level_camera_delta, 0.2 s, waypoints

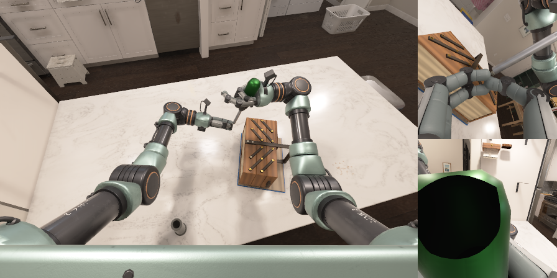R 45 375 406, -98 -10 -19, -17 -13 98, 0, tips 0 6 137, 12 -31 60, -12 -31 61. L 92 557 432, 98 16 -12, 3 -73 -68, 0, tips 0 4 129, 12 -4 130, -12 -4 130. Base. Head 0 56. Camera 785, 0 83 56, 100 0 0

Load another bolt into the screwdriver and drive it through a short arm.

R500499500500500499500t500512494i499542461m501542459 L501499498500500500501t500498499i500502499m500502499 B500500500 E500500
